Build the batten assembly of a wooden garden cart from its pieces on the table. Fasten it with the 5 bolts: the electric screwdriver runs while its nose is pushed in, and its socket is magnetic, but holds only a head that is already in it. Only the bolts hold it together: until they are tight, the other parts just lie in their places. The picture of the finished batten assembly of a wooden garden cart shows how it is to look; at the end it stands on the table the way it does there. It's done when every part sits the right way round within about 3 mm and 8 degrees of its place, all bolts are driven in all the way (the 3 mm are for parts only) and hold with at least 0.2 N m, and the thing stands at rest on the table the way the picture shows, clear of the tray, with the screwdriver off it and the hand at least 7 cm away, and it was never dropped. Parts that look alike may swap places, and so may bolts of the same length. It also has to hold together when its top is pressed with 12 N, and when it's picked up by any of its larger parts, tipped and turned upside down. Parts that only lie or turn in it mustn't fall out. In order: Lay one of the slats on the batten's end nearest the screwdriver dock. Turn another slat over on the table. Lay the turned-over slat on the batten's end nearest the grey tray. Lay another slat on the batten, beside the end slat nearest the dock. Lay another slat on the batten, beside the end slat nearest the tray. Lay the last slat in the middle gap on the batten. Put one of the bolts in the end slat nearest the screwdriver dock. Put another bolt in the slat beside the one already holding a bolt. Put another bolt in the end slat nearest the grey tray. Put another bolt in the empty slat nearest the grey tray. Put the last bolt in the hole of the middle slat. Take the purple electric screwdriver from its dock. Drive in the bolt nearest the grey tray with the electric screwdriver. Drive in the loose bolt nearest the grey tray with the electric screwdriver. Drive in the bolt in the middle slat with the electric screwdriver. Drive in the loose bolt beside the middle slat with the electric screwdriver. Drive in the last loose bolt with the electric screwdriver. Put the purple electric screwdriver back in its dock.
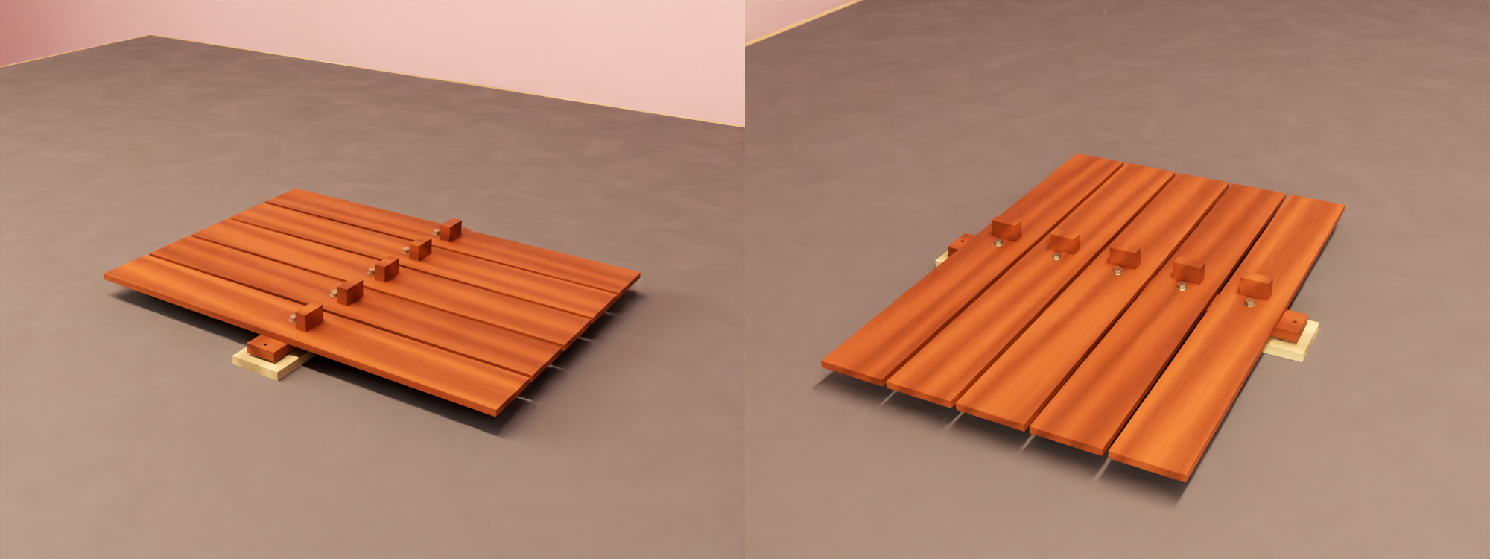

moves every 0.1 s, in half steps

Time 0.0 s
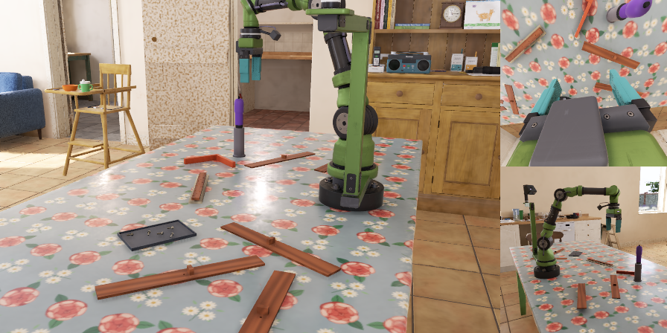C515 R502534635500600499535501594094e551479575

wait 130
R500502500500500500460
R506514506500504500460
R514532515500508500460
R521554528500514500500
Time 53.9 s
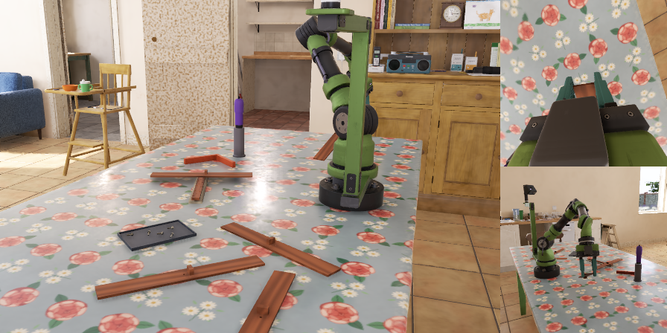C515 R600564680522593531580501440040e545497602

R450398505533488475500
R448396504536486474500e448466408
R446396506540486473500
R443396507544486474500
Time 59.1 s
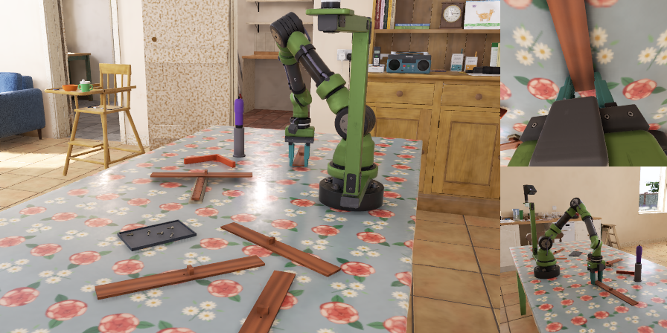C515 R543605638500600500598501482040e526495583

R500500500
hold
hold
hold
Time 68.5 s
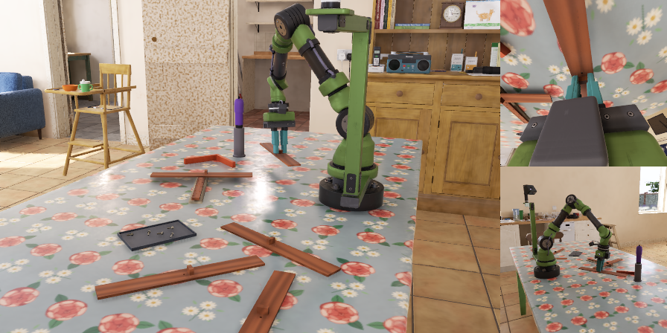C515 R525592626505598483596500530017e528489575

R459498405500464500500
R459498405500462500500
R457500404498458499500
R452500407498454499500
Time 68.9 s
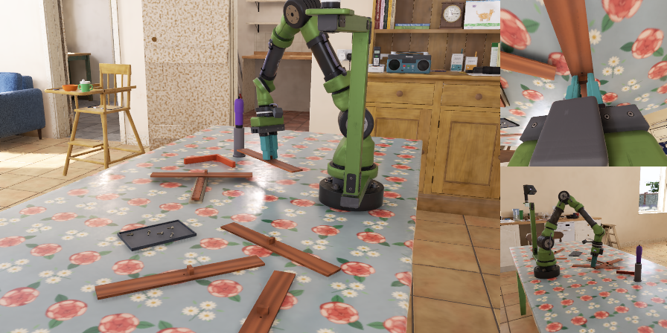C515 R517591608509599485585500553017e534483562

R447498410500452500500e513488454
R437500413500452500500
R430502417498452499500
R426502422497452501500
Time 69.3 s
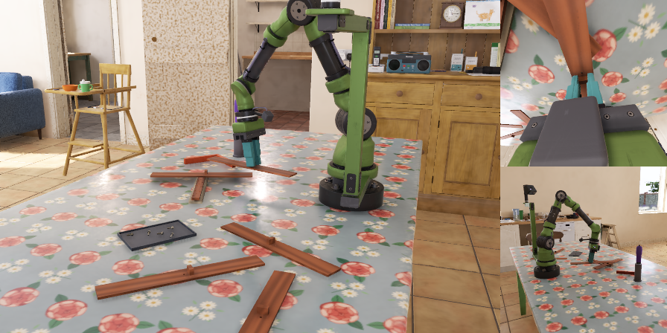C515 R502591587515598490557500582017e535482553

R425500426499454502500
R424500430500456500500
R428498431500458500500
R430500429499462502500
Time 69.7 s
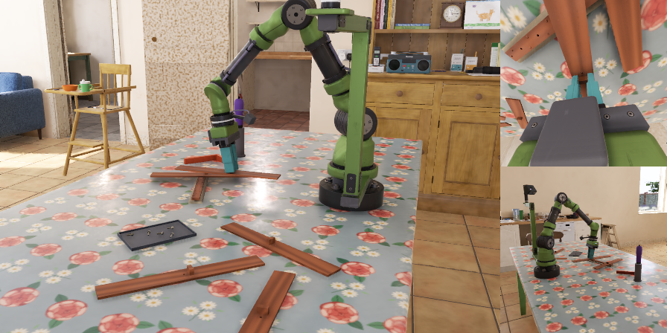C515 R487591572517598495528500596017e530484548

R431500426499464502500
R435500427498466499500
R439502434500470500500e470524468
R451514449500476500500
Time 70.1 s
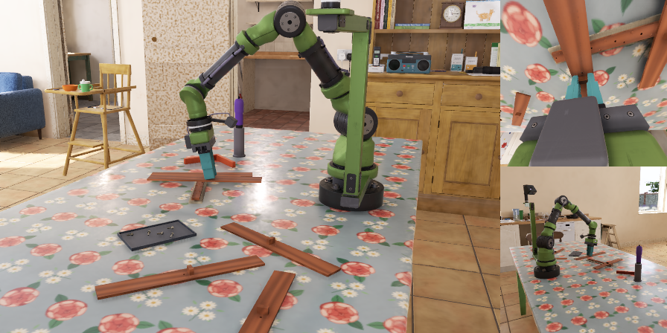C515 R473592557518598499505500600017e525489541

R463526463499484502500
R479532481499492502500
R491528495
R497518501
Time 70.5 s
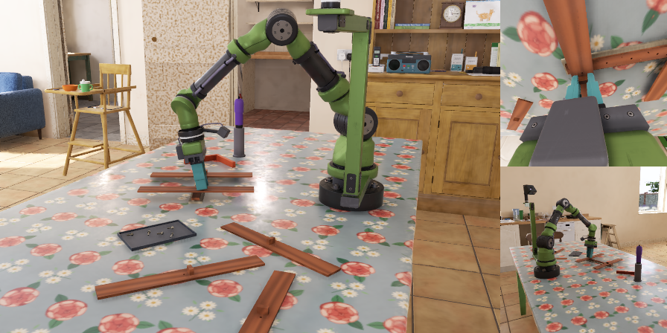C515 R470598554517598500499500600017e519493539

hold
hold
hold
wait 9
R499502504
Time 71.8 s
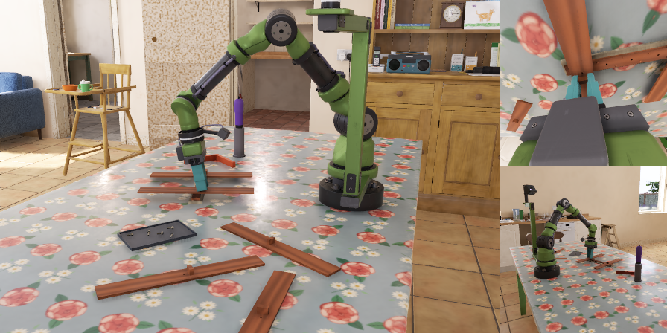C515 R470598554517598500499500600017e519494539

R498506506500498500500
R499508504
R499506502
R500506500
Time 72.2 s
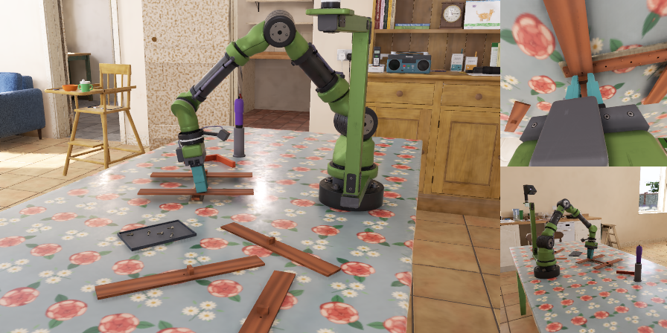C515 R469600555517598500498500600017e518494539

R500506500
hold
R500502500
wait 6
R500502500500500500518
hold
hold
hold
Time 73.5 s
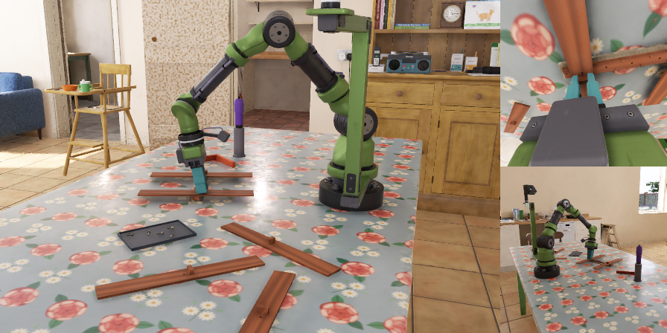C515 R469600555517599500498500600017e518495539

hold
hold
hold
hold
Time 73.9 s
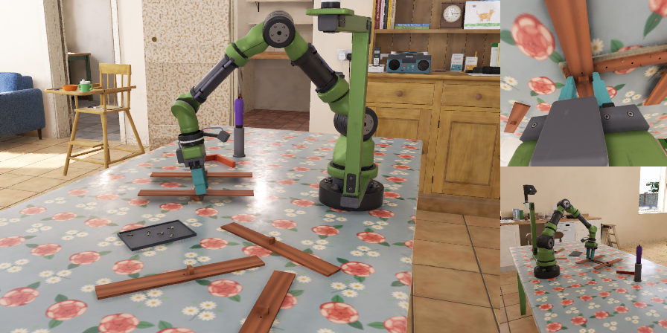C515 R469600555517599500498500600035e518495539

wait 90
R501488498
R499466496500500500505
R507458479500496500500
R523466459499488502500
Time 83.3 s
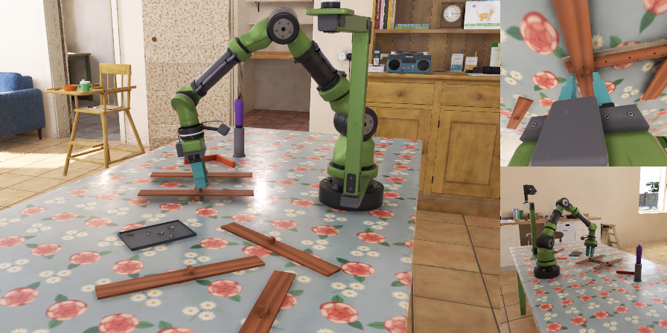C515 R470595553517599500497500600035e521492539

R540482435499482504500
R550496415500478506497
R554504404500474506500
R552504401498474506500
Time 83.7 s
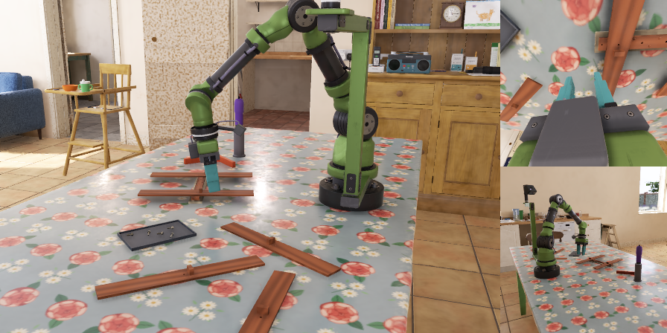C515 R480593536513599502481500598040e532486535

R552504401497474503507e535482496
R554504402497474503500e527484507
R554502402498474506500e524488503
R552500401498474506500e519492500
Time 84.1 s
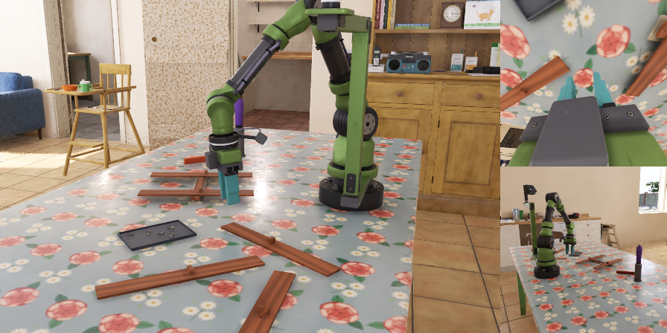C515 R491594515508600503463500593037e538483534

R552500401496474505500e512496495
R554500404496474505500e509498492
R556502404496476505500e501502490
R554504408494476505500
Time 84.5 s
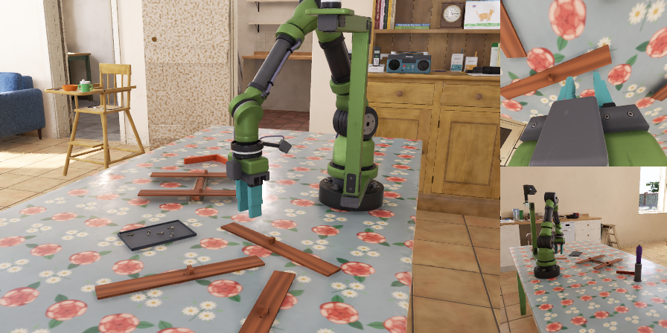C515 R503594495504600503446500584037e540482532

R547502418495478503500e492508487
R536500432497482503500e484510491
R525500449497486503500
R518502462497490501500e490508491
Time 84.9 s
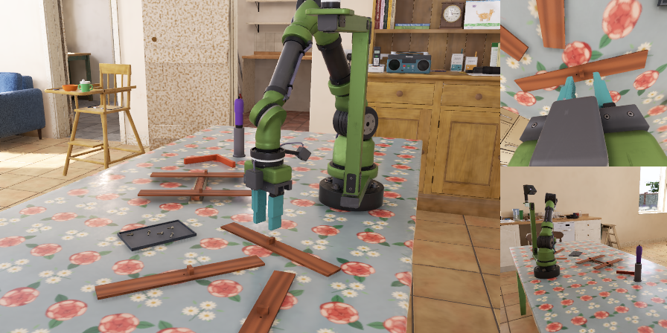C515 R511594480501600501435500576037e538484529

R512502476
R503500490500498500500
hold
hold
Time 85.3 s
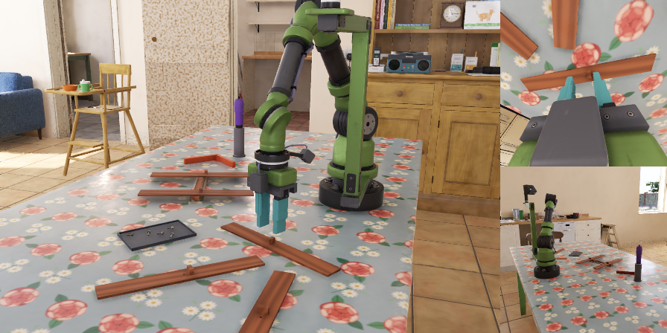C515 R512594477500600500433500574037e537485528

hold
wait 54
R501504503
R502516513
R503526522500498500500
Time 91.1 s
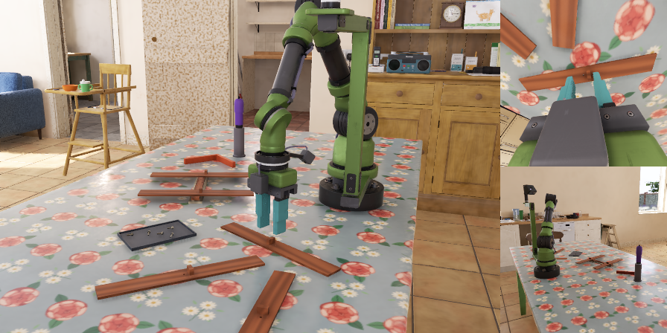C515 R512596478501600500433500574037e537485528

R503530522
R501530515
R499528508
R499522502
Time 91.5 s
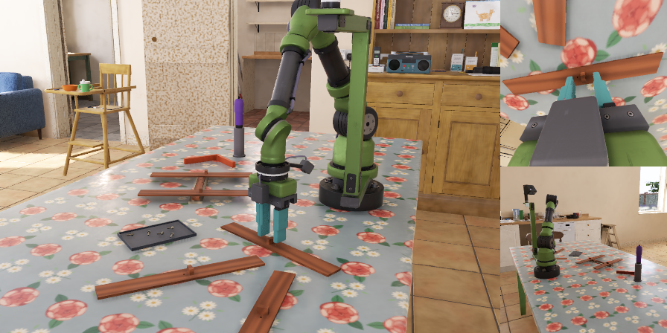C515 R513602481500600500432500573037e535486527

R500512500
hold
hold
R500500500500500500464
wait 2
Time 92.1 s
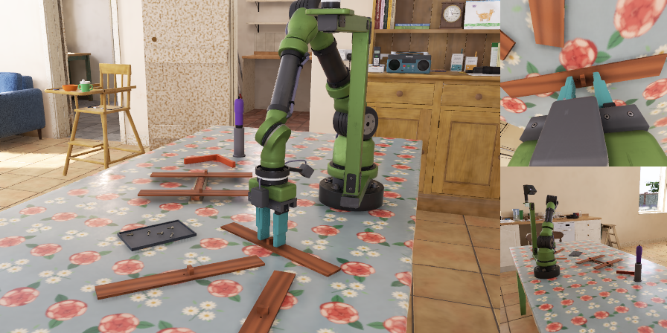C515 R513604482500600500432500573037e534487527

hold
hold
hold
hold
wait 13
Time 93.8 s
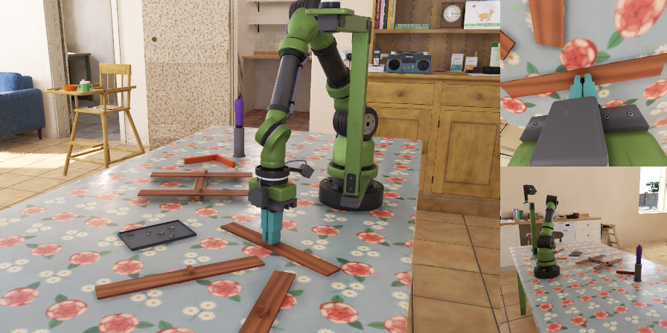C515 R513604482500600500432500573007e534487527

R500486500
R501466498
R496452507500506500500
R488448524500516500500
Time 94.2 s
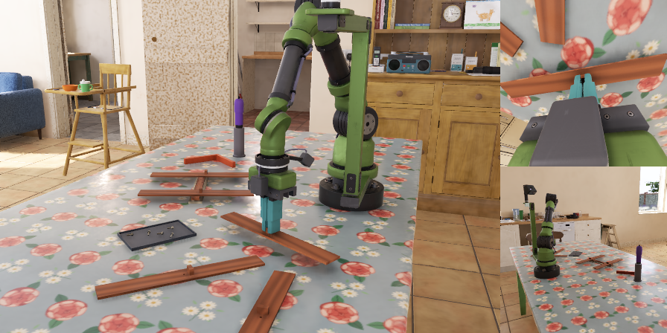C515 R512596483500600500434500575007e537484530

R478460550500532500500
R467478576500550500500
R460490592500560500500
R456496599500564500500
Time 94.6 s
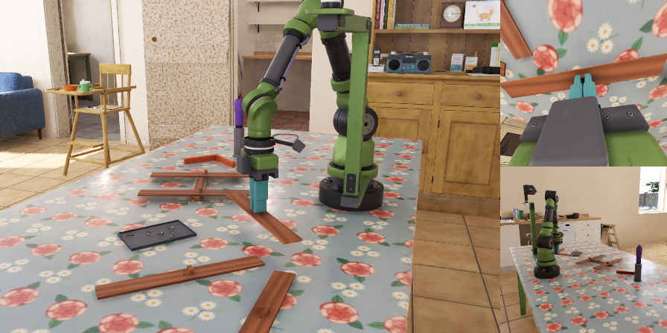C515 R505592499500600499466501594007e543480538

R455500603500564500500
R452500604500564500500
R451498606502564501500
R457498610502564501500
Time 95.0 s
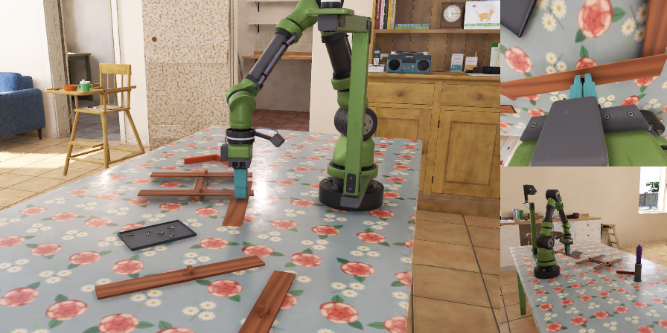C515 R495591521500600500514500599007e544478545

R457496608500564500500
R455496603500564500500
R453496602502564501500
R455494607502564501500
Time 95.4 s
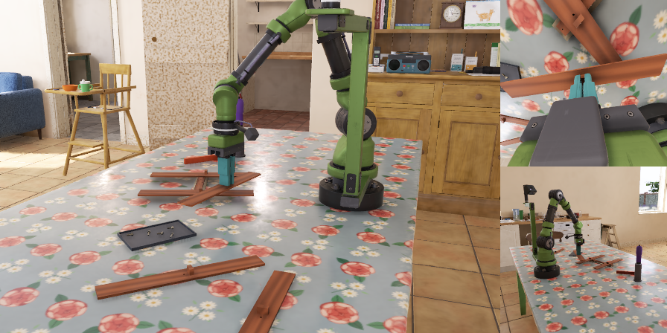C515 R485591544500600500558500582007e541479549

R457496608500564500500
R460500605500562500500
R463504602502562501500
R466504600502564501500
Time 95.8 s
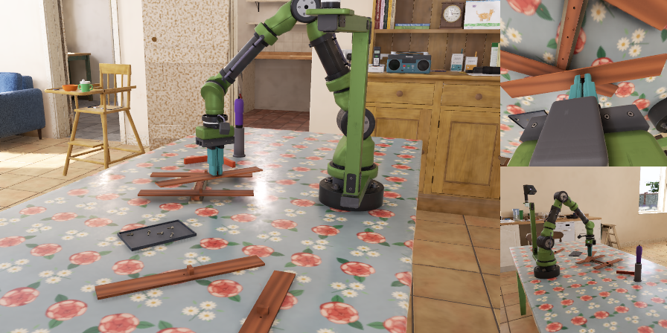C515 R477591566500600500589500546007e535482554

R465504598500562500500
R460502592500558500500
R465508577502548501500
R473520559502536501500
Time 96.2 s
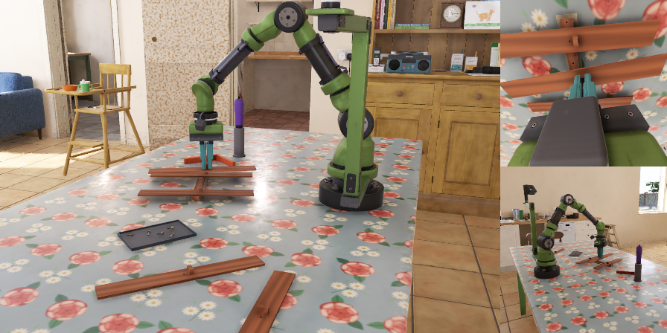C515 R469592584500600500600500508007e527487559

R483530534502522501500
R491530514500510500500
R497522501
hold
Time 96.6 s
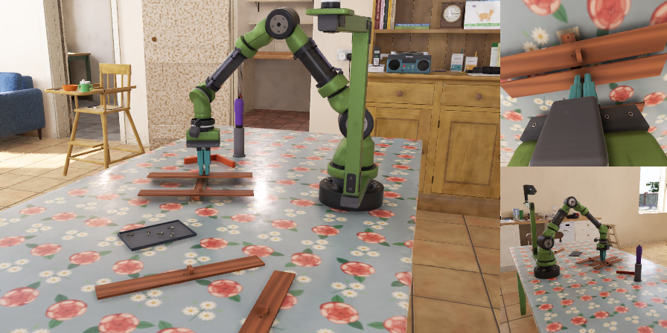C515 R468598587501600500600499501007e522491561

R501502498
hold
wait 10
R500506500
R502510501
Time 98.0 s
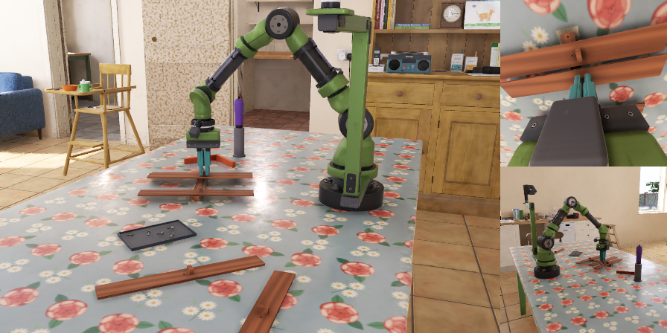C515 R468598587500600500600500501007e521491561

R502510501
R500508500
R501508498
R500506500
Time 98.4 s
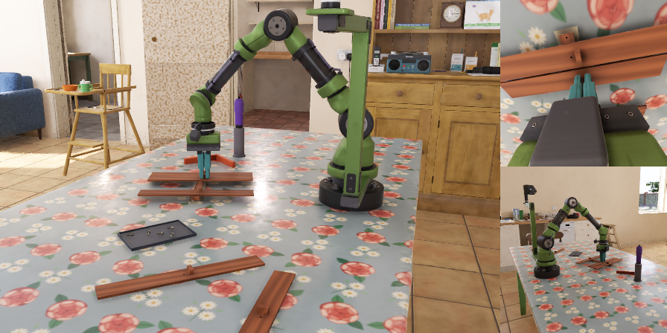C515 R468600587500600500600500501007e520492561

R500504500
hold
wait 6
R500504500502500501528
hold
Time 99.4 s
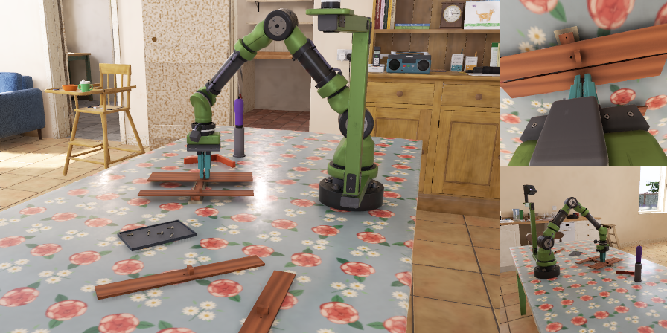C515 R468600587500600500600500501007e521492561

hold
hold
hold
hold
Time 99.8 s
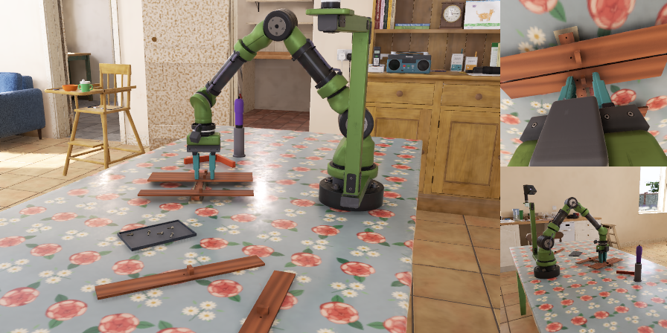C515 R468601587500600500600500501035e520492561

hold
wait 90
R500490500
R501472498
R498458487500494500504
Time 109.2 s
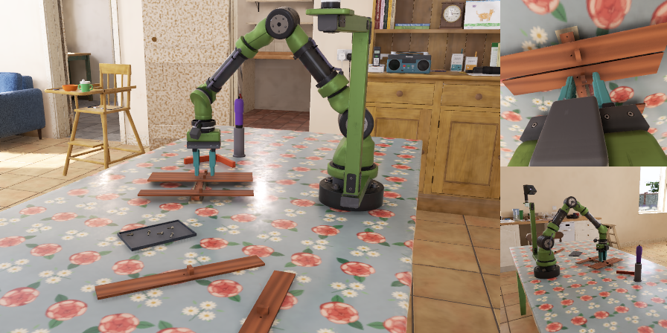C515 R468597587500600501600500502035e522491561

R498460461500484500500
R496472434500474500500
R496490413498466499500
R496500402498460499500
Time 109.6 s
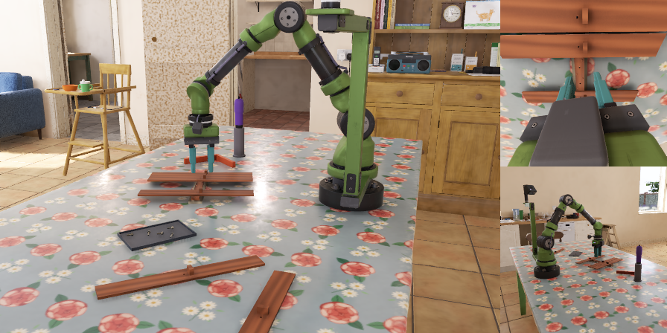C515 R467592572500600500597500522039e526487556

R500504395500456500500
R500504395500456500500
R498504394500458500500
R496506394500458500500
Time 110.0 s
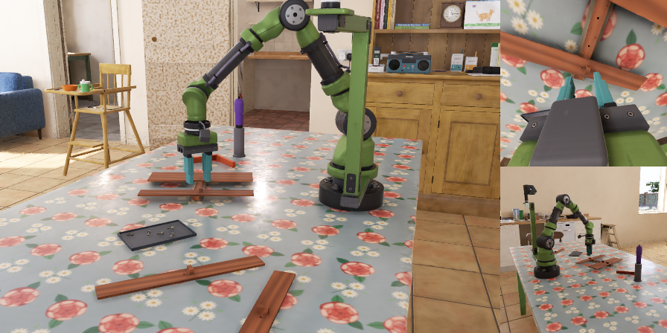C515 R467593552500600500587500549039e527486549

R497506390500458500503
R499504392498456499500
R500498395498456499500
R499496397500458500494
